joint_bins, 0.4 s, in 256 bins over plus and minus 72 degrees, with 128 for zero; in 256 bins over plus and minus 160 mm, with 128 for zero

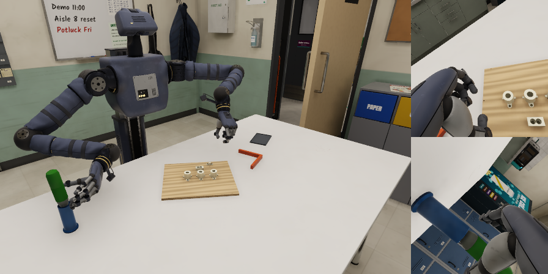R joints 1 61 -37 125 -33 -101 6, 399 -485 127, -3 -100 -8, 99 -1 -16, 96, tips 15 -13 123, 21 102 125, 4 106 125, -13 107 121, -28 101 104. L joints 84 56 -96 121 56 -50 67, 498 127 152, -7 -25 -97, -97 26 0, 24, tips 16 -20 107, 16 -75 108, 6 -44 75, -10 -40 66, -22 -39 59. Torso joints 663. Camera 1186 -616 624, -66 63 -41, 69 73 0

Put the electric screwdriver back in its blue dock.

134 120 122 130 123 121 121 255 128 128 128 128 128 128 128 128 128 128 128 128 128 128 128 128 128 128 128 128 128 128 65 128 128 128 128 128 128 128 128 128 128 128 128 128 128 128 127
